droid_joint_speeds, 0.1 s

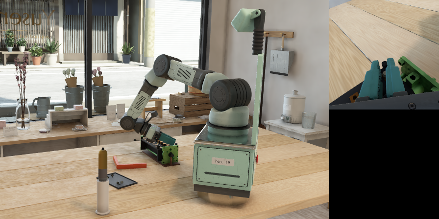R joints 38 74 15 78 -47 96 -10, 282 -331 94, -90 -18 -40, -20 98 0, 13. Camera -153 1513 623, 25 -95 -20, -97 -26 3

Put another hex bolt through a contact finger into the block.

[-0.02, -0.05, 0.01, 0.00, 0.02, 0.05, -0.02, 0.74]
